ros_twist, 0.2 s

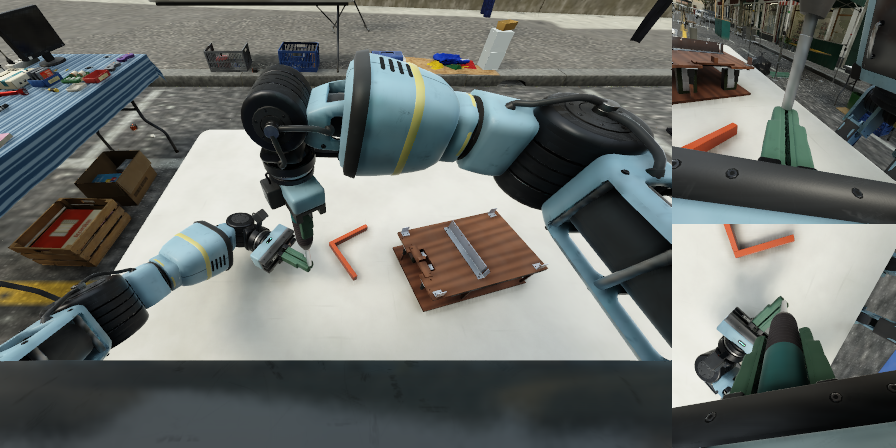R 429 62 264, 1 0 -100, -86 -50 -1, 33. L 435 69 101, -50 -87 0, -87 50 0, 2. Base. Camera 160 0 604, 62 0 -78, 0 -100 0

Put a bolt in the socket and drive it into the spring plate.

right_twist: {linear: {x: 0.000, y: 0.000, z: 0.000}, angular: {x: 0.00, y: 0.00, z: 0.00}}
right_gripper: {position: 0.001}
left_twist: {linear: {x: 0.000, y: 0.001, z: -0.002}, angular: {x: 0.00, y: 0.00, z: 0.00}}
left_gripper: {position: 0.016}
cmd_vel: {linear: {x: 0.000, y: 0.000}, angular: {z: 0.00}}
